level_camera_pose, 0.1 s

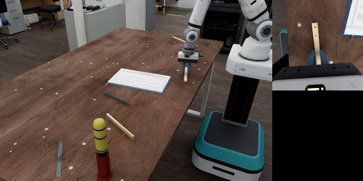R 293 589 1210, 0 100 0, -98 0 21, 16. Base. Camera 603, 0 51 86, 100 0 0
R573647552500600500402500521016 B500500500

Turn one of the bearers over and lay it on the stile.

R573647552499600500403500523000
